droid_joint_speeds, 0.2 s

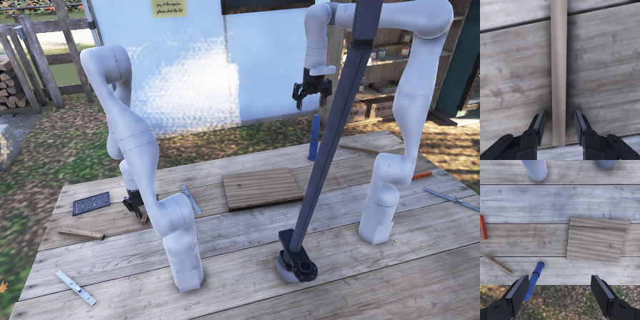R joints -38 20 -77 86 19 89 141, 404 -220 1131, 0 0 -100, 0 100 0, 85. L joints -23 35 2 125 -3 20 37, 380 469 788, 0 0 -100, -18 -98 0, 43. Camera -545 268 1596, 81 -17 -56, -24 -97 -5

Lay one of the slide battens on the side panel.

[0.00, 0.00, 0.00, 0.00, 0.00, 0.00, 0.00, 0.00, 0.00, 0.00, 0.00, 0.00, 0.00, 0.00, 0.00, 0.97]
